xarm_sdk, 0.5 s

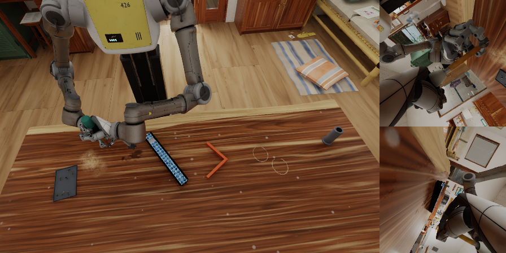R 484 -134 87, 91 34 -22, -34 94 3, 0, tips 19 45 123, 20 56 123, 7 47 72, -11 45 64. L 521 -197 230, 38 -92 -9, 92 38 0, 0, tips 22 -63 116, 22 -40 74, 6 -39 73, -10 -35 67. Base. Camera 954 203 869, -56 4 -83, 11 99 -2
right.set_servo_cartesian([484.3, -134.4, 87.2, 173.4, 77.1, -166.5])
right.set_gripper_position(0)
right.move_thumb(18.7, 45.3, 122.8)
right.move_index(19.9, 56.4, 123.2)
right.move_middle(7.4, 47.2, 71.7)
right.move_ring(-10.5, 44.7, 64.0)
left.set_servo_cartesian([521.4, -196.6, 230.3, 177.2, 84.9, 109.7])
left.set_gripper_position(0)
left.move_thumb(22.2, -62.9, 115.9)
left.move_index(21.5, -39.7, 74.1)
left.move_middle(5.7, -38.7, 73.4)
left.move_ring(-10.1, -35.4, 67.5)
base.move(0.0, 0.0, 0.0)

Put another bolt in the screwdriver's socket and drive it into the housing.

right.set_servo_cartesian([484.2, -134.3, 87.3, 173.4, 77.1, -166.5])
right.move_thumb(20.7, 50.3, 120.8)
right.move_index(20.5, 51.8, 121.5)
right.move_middle(7.3, 47.2, 72.1)
right.move_ring(-10.5, 44.0, 64.5)
left.set_servo_cartesian([526.3, -194.2, 228.4, 195.4, 84.7, 127.7])
left.move_thumb(23.5, -71.1, 110.9)
left.move_index(21.7, -46.7, 60.2)
left.move_middle(5.4, -49.8, 63.4)
left.move_ring(-11.0, -44.4, 58.5)
base.move(0.1, -0.1, 0.0)
